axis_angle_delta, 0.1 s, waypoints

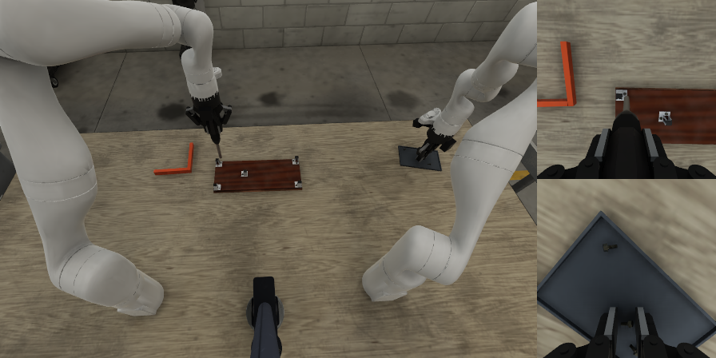R 496 -614 28, 0 0 -100, 50 -87 0, 16. L 509 136 208, 4 0 -100, 0 -100 0, 28. Camera -90 -4 813, 55 -3 -84, -5 -100 0

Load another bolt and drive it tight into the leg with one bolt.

right position: -0.2 0.0 0.8; rotation: 0.00 0.00 -1.00 10.8; gripper: 1.6
left position: 0.0 0.0 0.1; gripper: 0.0
